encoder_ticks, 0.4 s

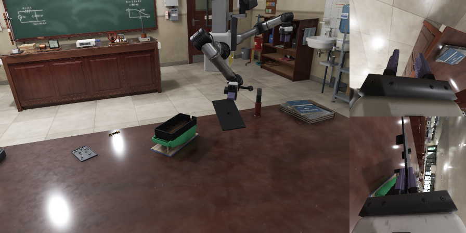R joints 17 118 -66 132 20 -92 52, 203 -685 246, 1 -96 -27, 7 -27 96, 5. L joints 109 56 -84 106 107 -107 93, 471 300 416, 1 1 -100, 64 -77 0, 39. Torso joints 308. Base. Camera 427 -2092 779, -34 85 -41, 94 35 -6
2238,3388,1301,3550,2274,996,2643,5,3284,2687,1091,3256,3260,827,3105,39,308,0,0,2048

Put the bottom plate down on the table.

2173,3246,1218,3455,2077,965,2741,0,3284,2687,1091,3256,3260,827,3106,39,308,0,0,2048
